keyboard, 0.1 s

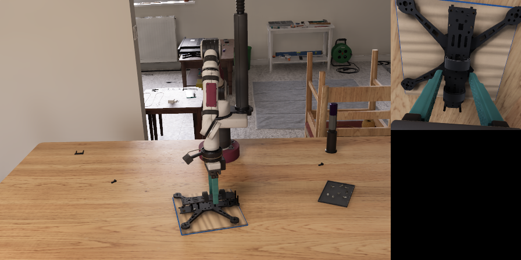R 16 778 1293, 0 100 0, -17 0 99, 49. Camera 830, -2 38 92, 100 6 0

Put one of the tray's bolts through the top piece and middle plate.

> r3 z6
